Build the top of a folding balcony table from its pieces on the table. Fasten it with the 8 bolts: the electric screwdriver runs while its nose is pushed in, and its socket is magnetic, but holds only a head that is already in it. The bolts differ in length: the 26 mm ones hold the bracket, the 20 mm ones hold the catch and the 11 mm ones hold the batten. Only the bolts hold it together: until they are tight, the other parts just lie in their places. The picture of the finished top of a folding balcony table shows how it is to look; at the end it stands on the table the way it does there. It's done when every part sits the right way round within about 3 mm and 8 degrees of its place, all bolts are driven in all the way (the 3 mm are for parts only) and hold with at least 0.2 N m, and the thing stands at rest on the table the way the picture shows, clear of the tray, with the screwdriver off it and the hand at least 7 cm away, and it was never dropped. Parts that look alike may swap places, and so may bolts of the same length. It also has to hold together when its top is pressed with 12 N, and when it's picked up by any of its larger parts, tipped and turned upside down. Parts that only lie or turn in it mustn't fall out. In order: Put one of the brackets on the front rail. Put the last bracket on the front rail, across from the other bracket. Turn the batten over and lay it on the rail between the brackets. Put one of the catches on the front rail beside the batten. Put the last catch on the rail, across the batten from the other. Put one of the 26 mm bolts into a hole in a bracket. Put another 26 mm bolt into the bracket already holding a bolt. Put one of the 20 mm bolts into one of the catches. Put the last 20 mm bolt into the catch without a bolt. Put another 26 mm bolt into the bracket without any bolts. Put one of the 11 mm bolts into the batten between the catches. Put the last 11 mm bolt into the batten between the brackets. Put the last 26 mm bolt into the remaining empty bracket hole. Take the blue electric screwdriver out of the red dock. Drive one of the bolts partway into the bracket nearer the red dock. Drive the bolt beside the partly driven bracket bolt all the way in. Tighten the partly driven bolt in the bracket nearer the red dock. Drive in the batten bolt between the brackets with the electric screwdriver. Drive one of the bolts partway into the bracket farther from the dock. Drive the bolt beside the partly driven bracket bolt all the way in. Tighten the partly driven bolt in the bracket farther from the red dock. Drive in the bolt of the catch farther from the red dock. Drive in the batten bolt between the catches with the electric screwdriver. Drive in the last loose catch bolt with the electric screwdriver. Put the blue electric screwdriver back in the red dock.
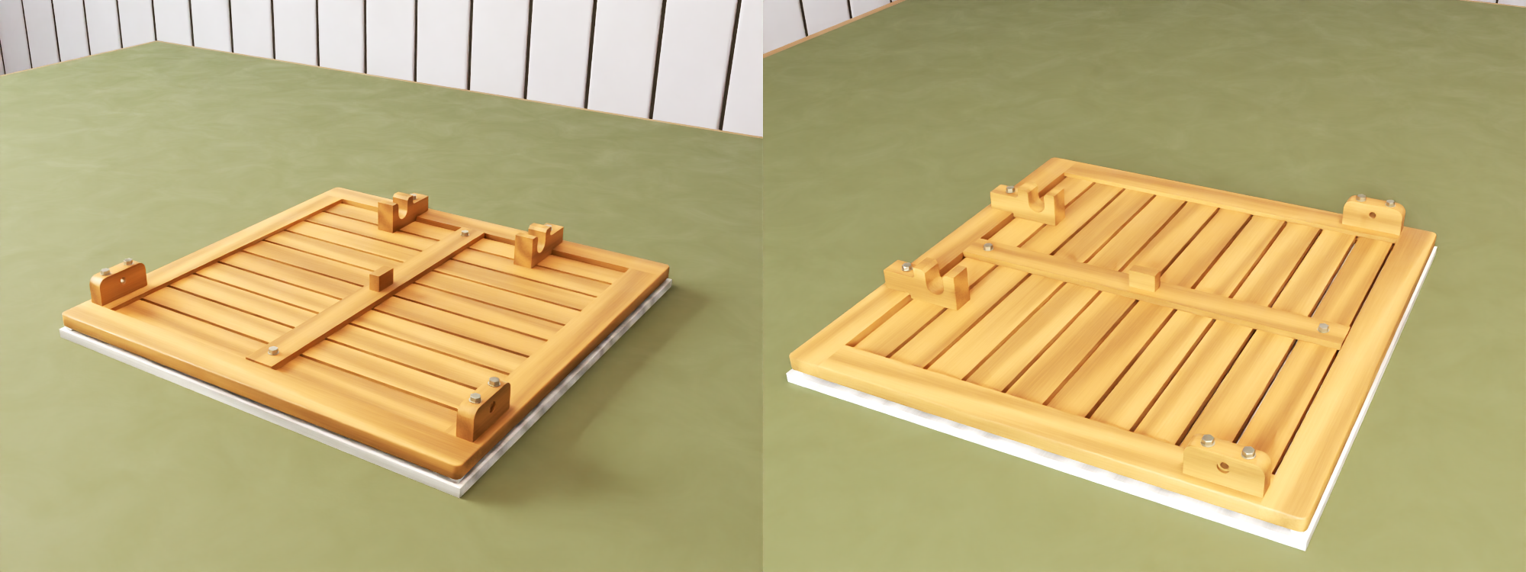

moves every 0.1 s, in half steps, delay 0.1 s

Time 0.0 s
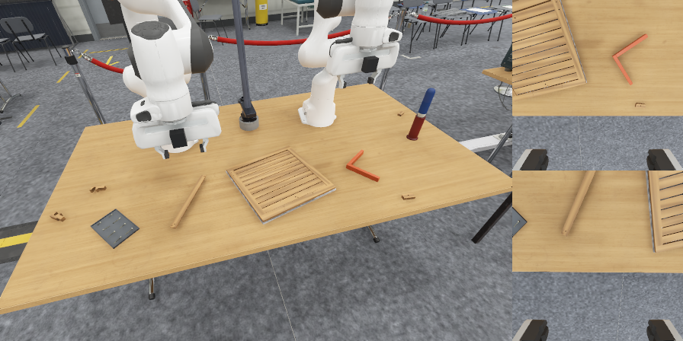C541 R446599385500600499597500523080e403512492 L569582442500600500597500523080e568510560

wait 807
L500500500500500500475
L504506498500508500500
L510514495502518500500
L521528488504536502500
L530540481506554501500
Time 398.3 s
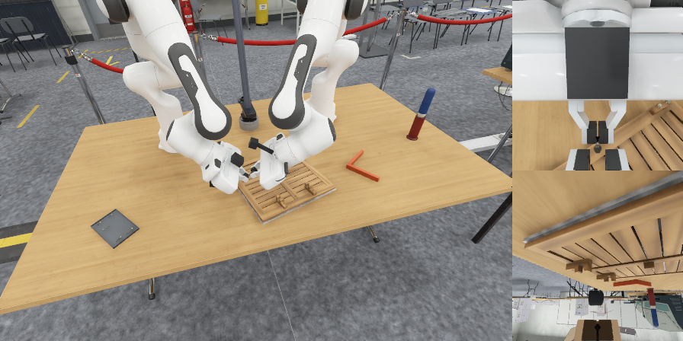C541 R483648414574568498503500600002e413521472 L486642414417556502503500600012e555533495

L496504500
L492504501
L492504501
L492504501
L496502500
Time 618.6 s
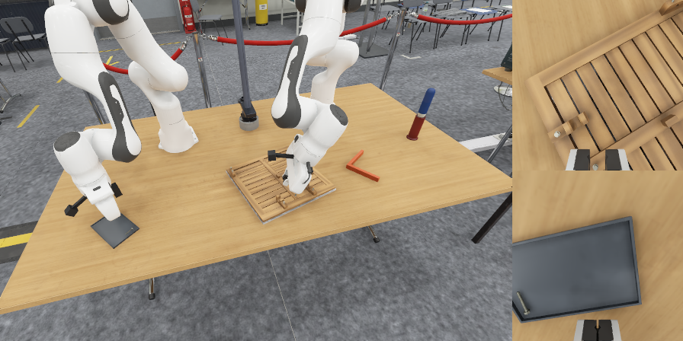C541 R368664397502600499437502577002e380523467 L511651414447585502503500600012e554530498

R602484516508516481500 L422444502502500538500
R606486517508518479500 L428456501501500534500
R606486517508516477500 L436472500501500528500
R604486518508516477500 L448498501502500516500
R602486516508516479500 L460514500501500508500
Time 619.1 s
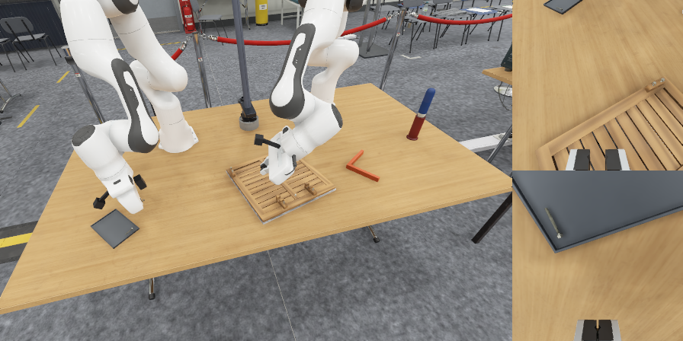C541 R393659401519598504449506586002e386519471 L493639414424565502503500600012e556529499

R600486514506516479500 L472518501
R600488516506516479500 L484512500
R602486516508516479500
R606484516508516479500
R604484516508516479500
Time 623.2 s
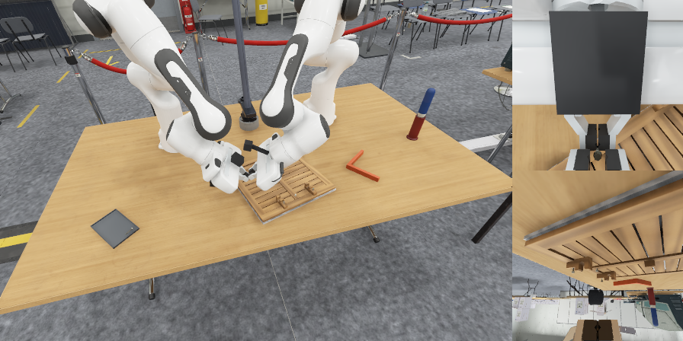C541 R483647414574567498502501600002e399524463 L484644414422563502503500600012e553534495

hold
L500500500500500500488
hold
hold
hold
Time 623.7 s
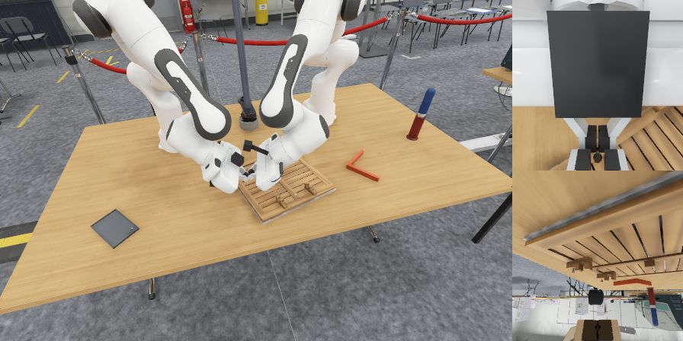C541 R483647414574567498502501600002e399524463 L484644414422563502503500600007e553534495

hold
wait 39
R500500500500500500514
R500500500500500500507
hold
hold
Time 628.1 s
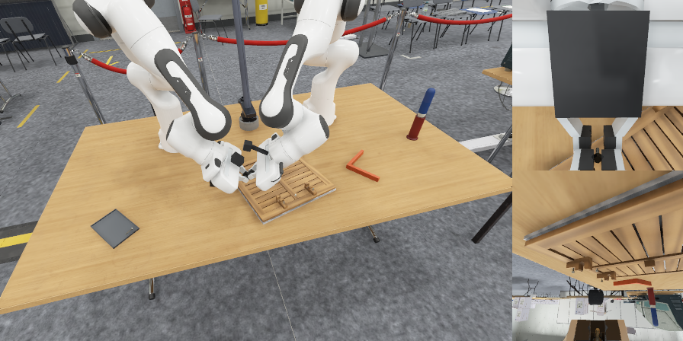C541 R483647414574567498502501600016e399524463 L484644414422563502503500600006e553534495

hold
hold
hold
hold
R496500500
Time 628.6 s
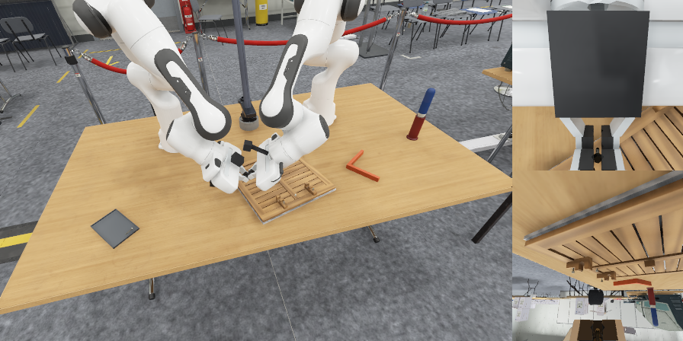C541 R483647414574567498502501600007e399524463 L484644414422563502503500600006e553534495

R486496499
R470494497498498502500 L501500506500502498500
R449494493497494506500 L504504518497506494500
R430498487495488511500 L508510537495512488500
R411504479492480519500 L515520565494520480500
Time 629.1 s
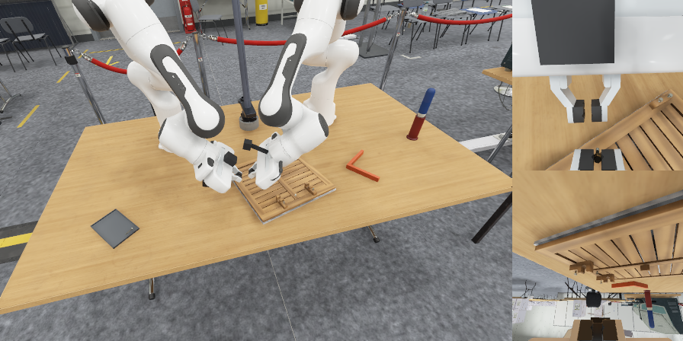C541 R475646413572570499499502600007e399522466 L484645416424565503506501600006e552533495

R403510472488474525504 L518524583493526473500
R400512470488472525500 L519524589493528469500
R401512472488472525500 L521522592493528469500
R399512472487472527500 L524524596493530467500
R397512470487470529500 L524524596491530467500
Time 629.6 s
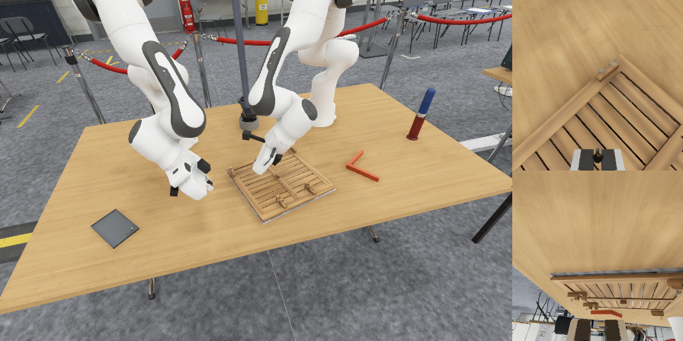C541 R450649406555583507474509596011e397519472 L489650438443581514529504596006e551527504

R394514466487470529500 L521526592493530467500
R394516464487470527500 L520528582493526471500
R396516466487470527500 L517532569494522477500
R394516466487470529500 L511536553496516484500
R394514466485470530500 L510544537
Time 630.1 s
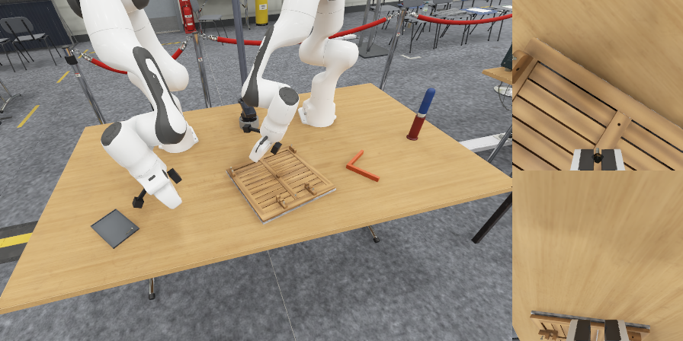C541 R422653398530595509446509584011e393519471 L495658459468593518551501586006e548522514

R396514466485472528500 L506544523
R402512470487472527500 L506532516
R407516471488474525500 L501518510
R411522473488478521500
R421534478491484515500
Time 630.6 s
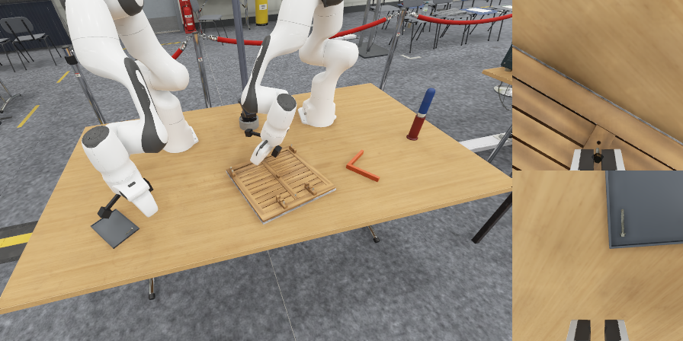C541 R396657390506600502425503567011e389521468 L496666464470594518552500585006e545525511

R440546482495490509500
R456550486
R473542489498500502500
R485526493
R496512496
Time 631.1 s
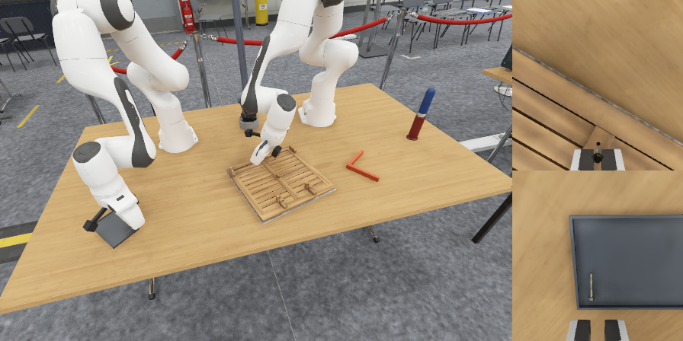C541 R383667386500600500421500562011e384527460 L496666464471594518552500585006e545525510

hold
hold
hold
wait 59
L500502500500500498500
L500504502
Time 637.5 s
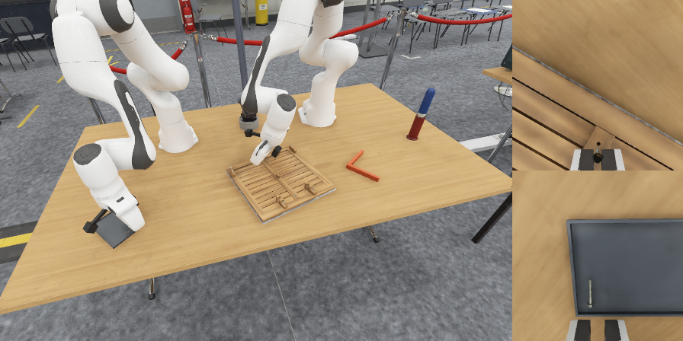C541 R383668386500600499421500562011e384528458 L496666464471594518552500585006e545525510

L498506502498500496500
L498506502
L498506502
L500504500
L500504500
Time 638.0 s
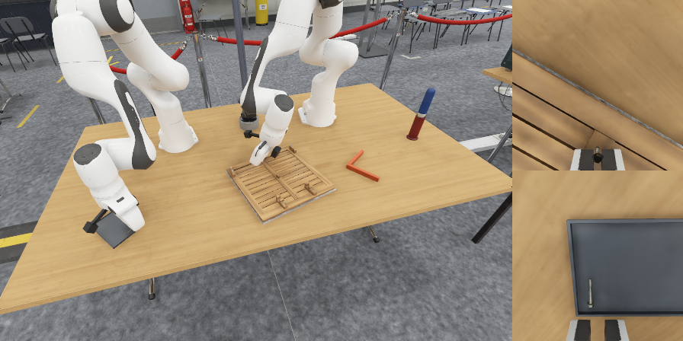C541 R383668386500600499421500562011e384528458 L495667465473595517552499585006e543525510

L500504500
L502506500
L500500500
hold
hold
hold
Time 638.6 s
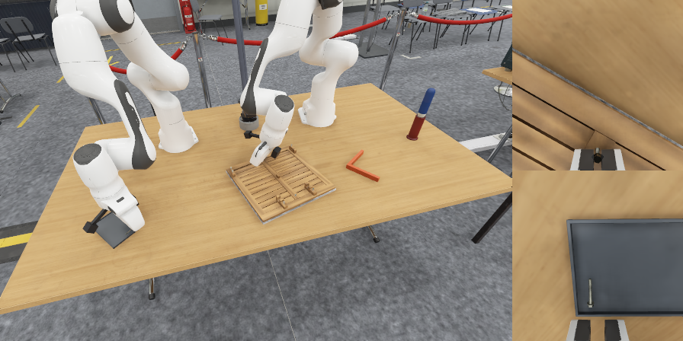C541 R383668386500600499421500562011e384528458 L495668465473595517552500585006e543526510

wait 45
L500502500
L502502498
hold
L502502500
L500502500
L500504500
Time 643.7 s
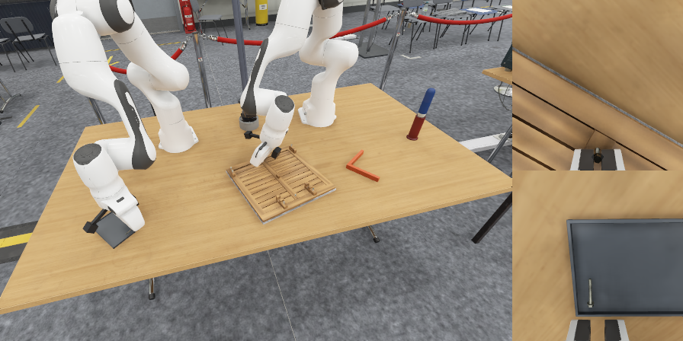C541 R383668386500600499421500562011e384528458 L496668464472595517552500585006e543526509

L500506500
hold
L500504500
hold
hold
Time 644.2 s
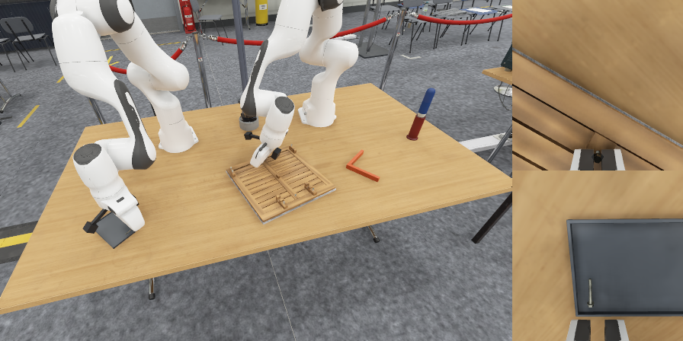C541 R383668386500600499421500562011e384528458 L496669464472595517552500585006e543527509

hold
hold
hold
hold
hold
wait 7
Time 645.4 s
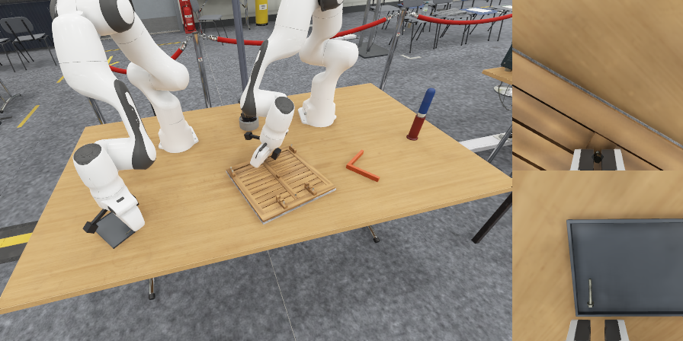C541 R383668386500600499421500562011e384528458 L496669464472595517552500585006e543527509

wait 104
L500500500500500500514
L500500500500500500506
hold
hold
hold
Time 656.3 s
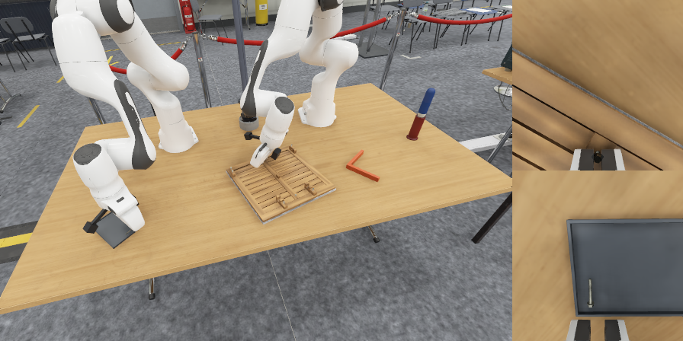C541 R383668386500600499421500562011e384528458 L496669464472595517552500585006e543527509

hold
R500502500500500498500 L500498502
R502506498496500496500 L500494502
R504510496493500493500 L498484502
R508516495491500487500 L500470500
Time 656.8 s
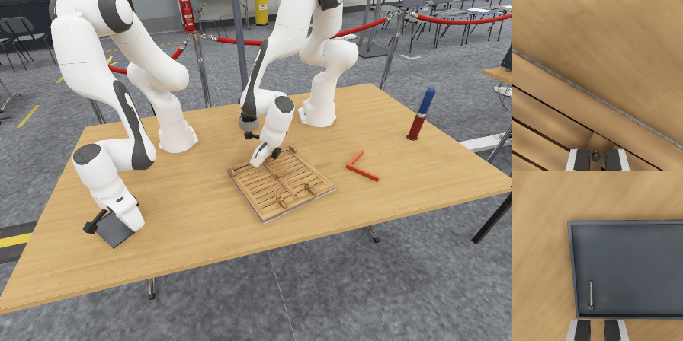C541 R383669386502600497421503562011e383529458 L496668465472595517552500585012e543526509

R506518495491500487500 L500460500
R504516500493500491500 L500464498
R502510498 L500476498
R500510500 L500488500
R500508500
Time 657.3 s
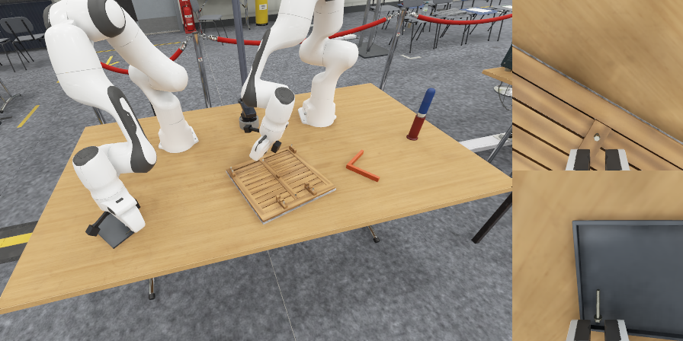C541 R384672385509599492422512561011e377532456 L496661464472595517552500585012e546522515

hold
R500502500
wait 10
R498502500
R496502502
hold
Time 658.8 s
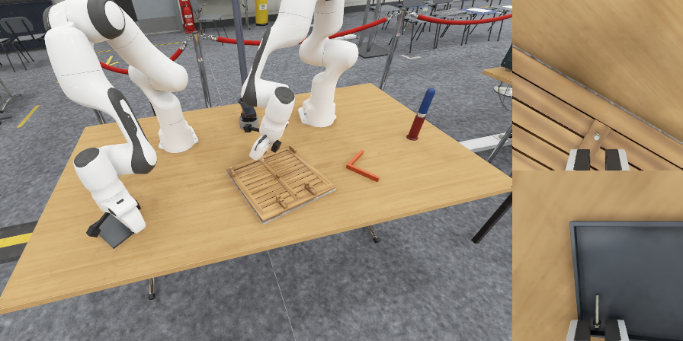C541 R384673385509599492422512561011e377532456 L496660464472595517552500585012e546522515

R496500504
R496500504
hold
R496500502
hold
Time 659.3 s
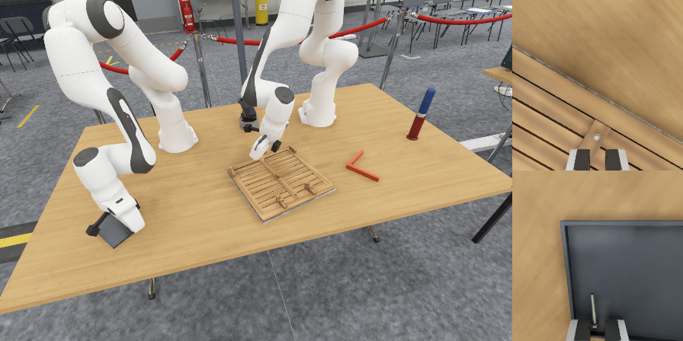C541 R383673386509599492422512561011e377532456 L496660464472595517552500585012e546522515

hold
hold
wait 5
R500500500500500502500
R500500500505500506500
R500500500509500509500
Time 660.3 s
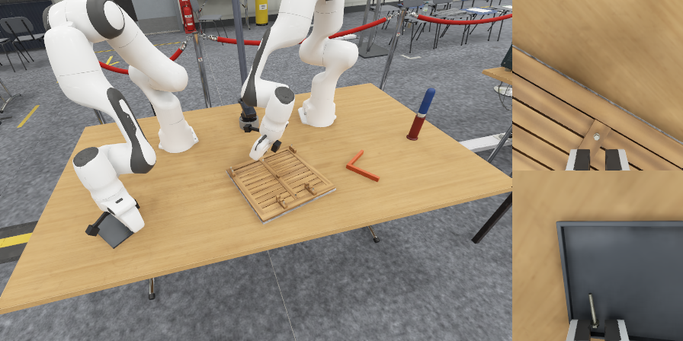C541 R383673386508599492422511561011e377532456 L496660464472595517552500585012e546522515

R500500498509500513500
R500498498509500513500
hold
R500500498
R500504500
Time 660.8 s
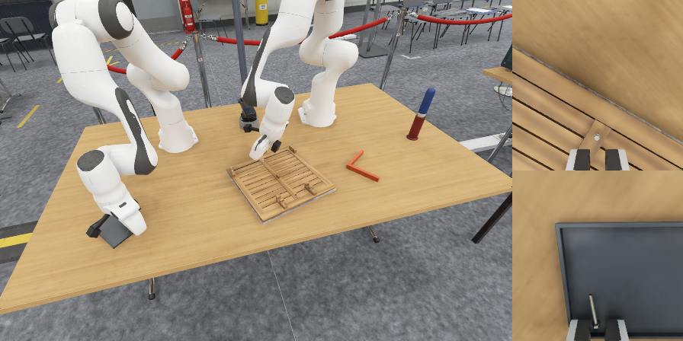C541 R383673386500600499422501562011e383532455 L496660464473595517552500585012e546522515

hold
hold
R500500500
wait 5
R500500500500500500489
hold
hold
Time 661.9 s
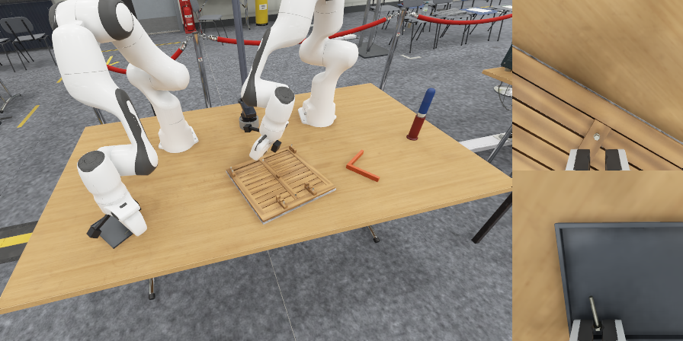C541 R383674386500600499421501562006e383532454 L496660464472595517552500585012e546522515

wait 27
R500498502
R496496502
R492496503
R492498503
R494500503
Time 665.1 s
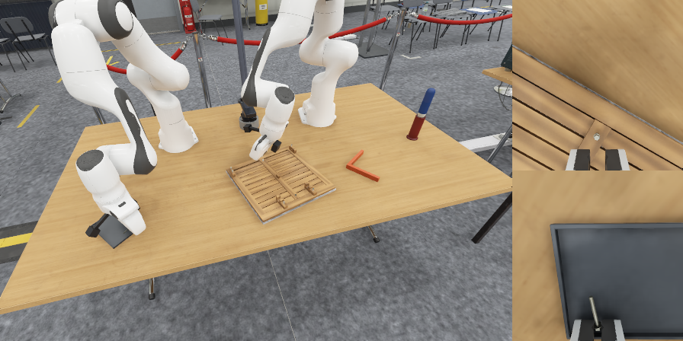C541 R382673387500600499421501562006e383532455 L496660464472595517552500585012e546522515

R496500500
R496502500
hold
R500502500
hold
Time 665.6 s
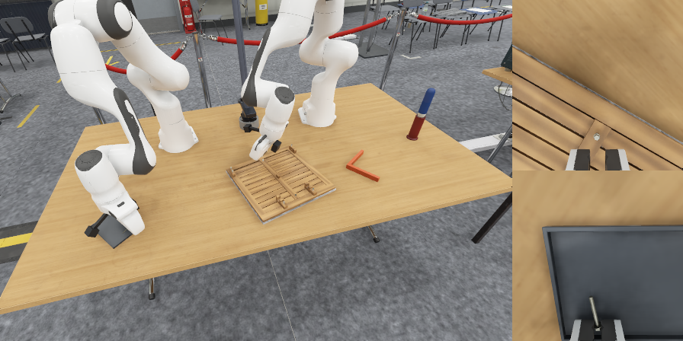C541 R381674387500600499421501562006e382532455 L496660464472595517552500585012e546522515

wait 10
R500500500500500500514
R500500500500500500505
hold
hold
hold
R500498500
R500494500
R498488496500496500500
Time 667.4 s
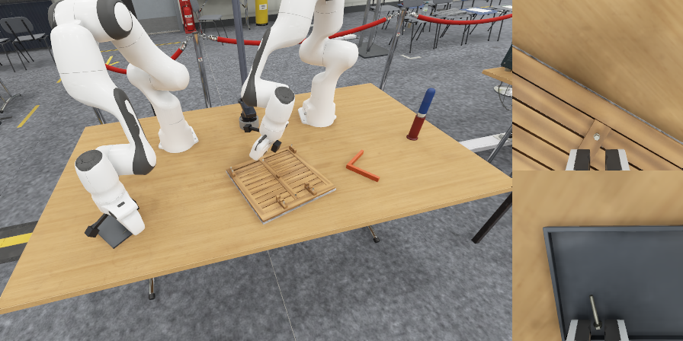C541 R381674387500600499421501562011e382532455 L496660464472595517552500585012e546522515

R495484492500490500500
R492480485500482500500
R490480481500476500503
R490482483500478500500
R493488489500484500500
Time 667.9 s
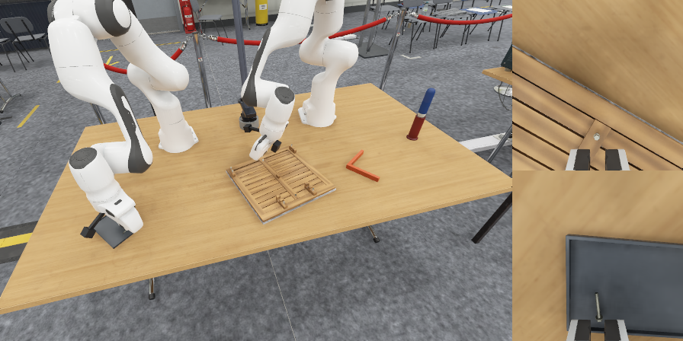C541 R379669384500600499415500552011e381530457 L496660464472595517552500585012e546522515

R497494494500492500495
hold
R500500500500500500500
hold
hold
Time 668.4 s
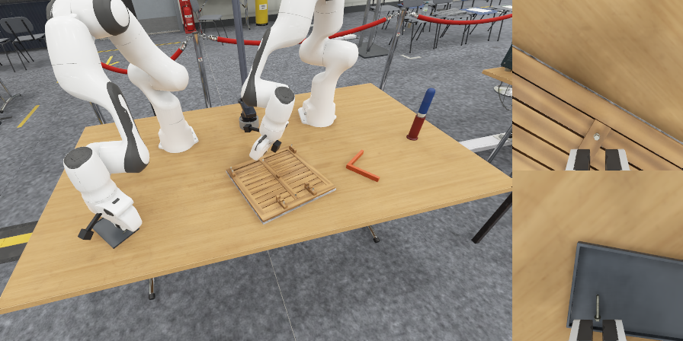C541 R378668383500600499411500545008e380530457 L496660464472595517552500585012e546522515

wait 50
R500502500
R500508498
R500514498
R500520500
R500520502500502500500
R500520502
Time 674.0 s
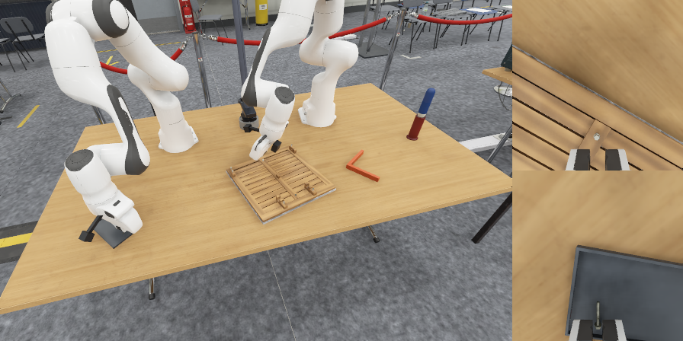C541 R378670382500600499411500546008e380531456 L496660464472595517552500585012e546522515

R500514500
R500510500
R500506500
hold
hold
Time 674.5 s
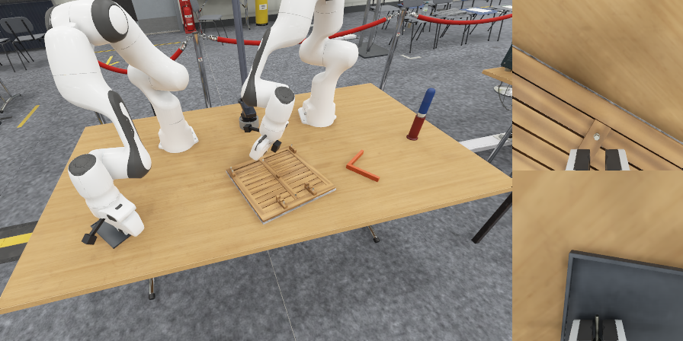C541 R378674383500600499411500546008e380534453 L496660464472595517552500585012e546522515

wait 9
R500500500500500500492
hold
hold
hold
hold
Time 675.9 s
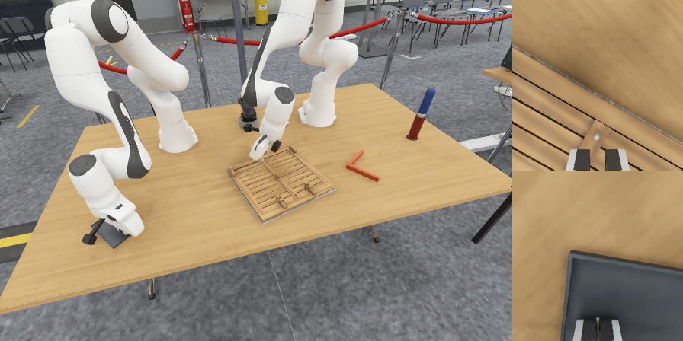C541 R378674383500600499411500546002e380534453 L496660464472595517552500585012e546522515

hold
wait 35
R504494502 L499496490500498504500
R508482501 L499490474503494508500
R512464503 L499478452506486516500
R519452508 L497466434507480525500
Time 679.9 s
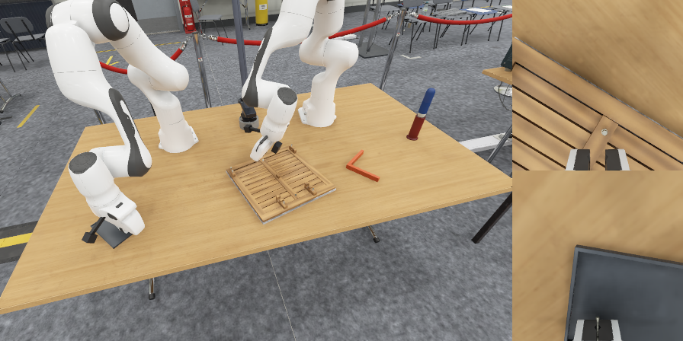C541 R380671383500600499411500546002e380532454 L495659461468593518550500587012e547522514

R532442517500506496500 L496458420507478531500
R545440528501512490500 L495458414509476533500
R554444539503518486500 L497458410512474535500
R563450546502520484500 L499456408512472537500
R569452549504524481500 L498454404510472537500
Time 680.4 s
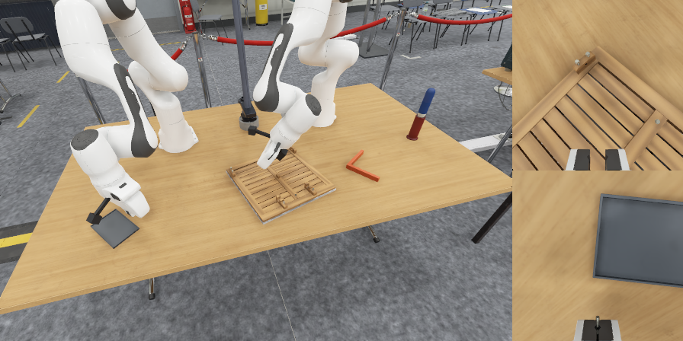C541 R390657389507600499417506555002e384523466 L494649440441579515530504595012e553523508

R575450551504526480500 L496452400510472537500
R576452553506526479500 L495458408510474535500
R573456551506524479500 L490468421507476531500
R577460545508524477500 L480488444504482524500
R585462542510526477500 L470504465503490514500
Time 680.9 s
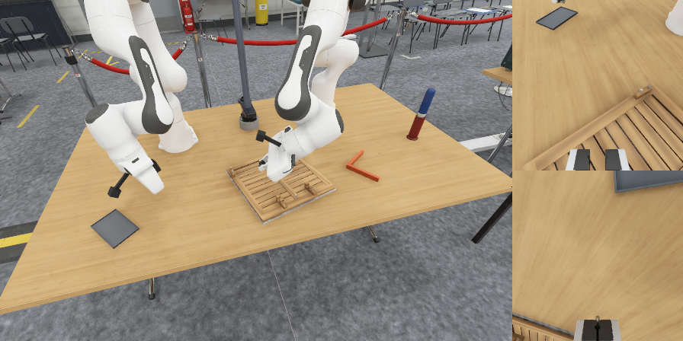C541 R409645402524597498434518573002e394514483 L492639417418558505506501600012e558529499

R595468541512528477500 L468514485503496508500
R598474538512528475500 L471516495
R598484534512528475500 L484514500
R595490527514526477500 L492506501
R599498520516524476500
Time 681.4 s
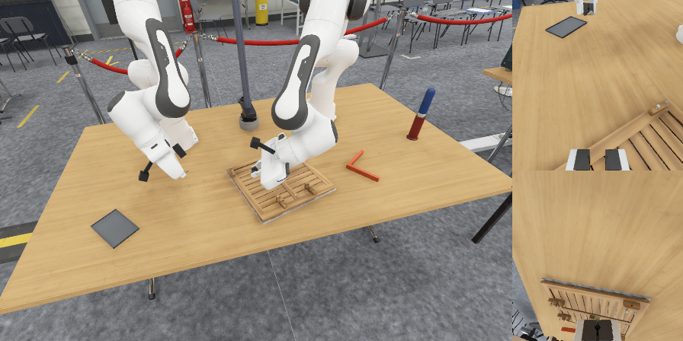C541 R433638412543590498459522589002e404511496 L486642414416554503504500600012e556534494

R604504514516524474500
R603510510516526474500
R599514506516524476500
R595520503516522478500
R597526502518520476500
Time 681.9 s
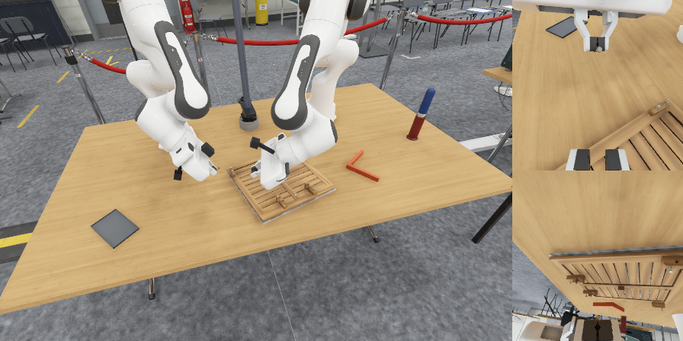C541 R458640415560580498484514598002e405513489 L486642414416554503504500600012e556533494

R593528501518520478500
R586528497516518480500
R568522495513514485500
R548516495509510489500
R526508495503506494500
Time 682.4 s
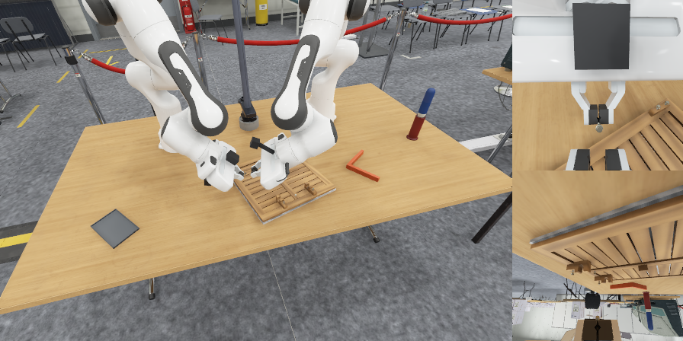C541 R479646414572569498500502600002e404520470 L486642414416554503504500600012e556533494

hold
R502500498
hold
hold
hold
hold
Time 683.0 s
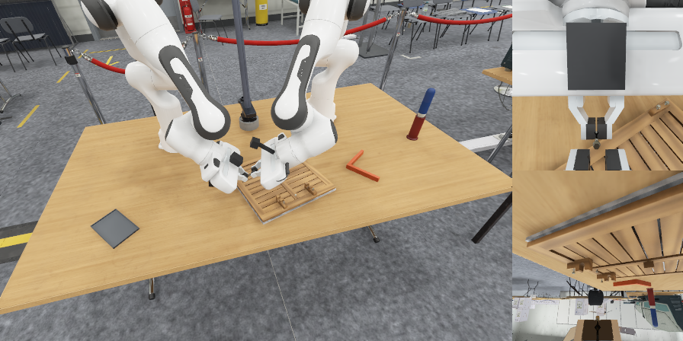C541 R482647414574568498502501600002e404522467 L486642414416554503504500600012e556533494

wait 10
L500502500
L498504498
L494506499498498500500
L490506499
L490506501
L492504501
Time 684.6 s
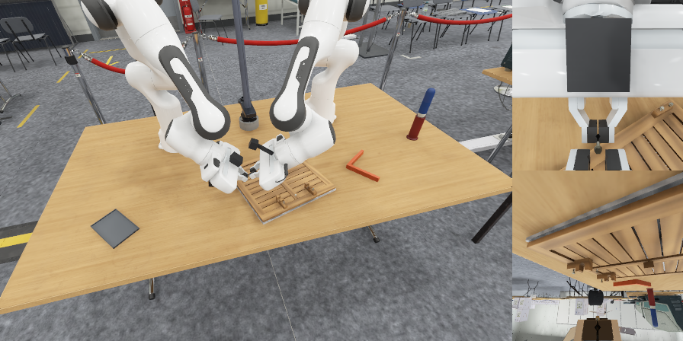C541 R482647414573568498502501600002e404522467 L485643414416554502503501600012e556534493

L494504501
L494504501
hold
L498500500
hold
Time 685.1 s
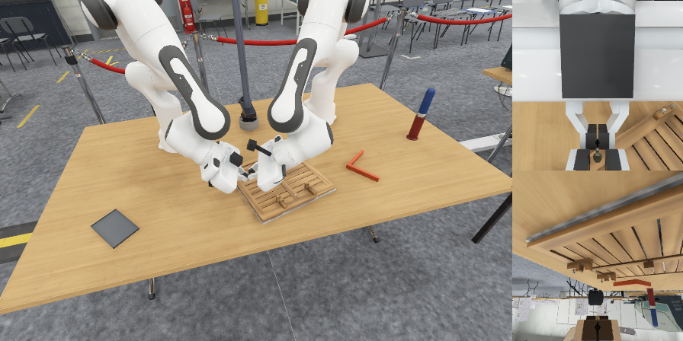C541 R482647414574568498502501600002e404522467 L484644414416554502503501600012e555535493

L500500500500500500488
hold
hold
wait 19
R500500500502500500514
R500500500502500500507
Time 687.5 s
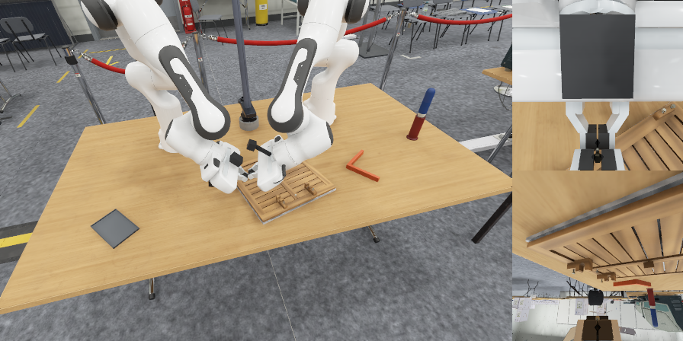C541 R482647414573568498502501600002e404522467 L484644414416554502503501600006e555535493

hold
hold
R498498500
R492498501
R484496502 L503500506500502498500
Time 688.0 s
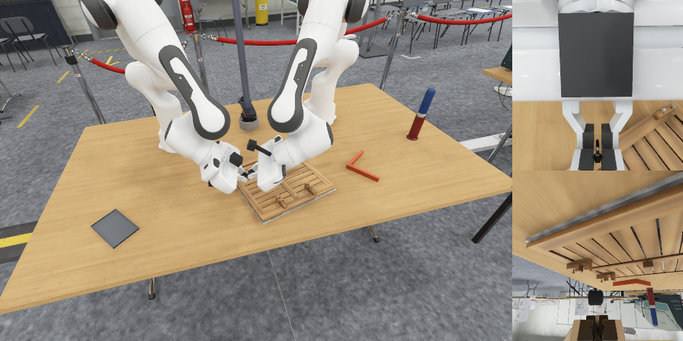C541 R481647414574568498502500600007e404522467 L484644414416554502503501600006e555535493

R476494500 L512500517499504494500
R476494500 L524502536497510490500
R480496500 L538506557494516484500
R488498501 L550506573494520479500
R494498501 L559504583493522475500
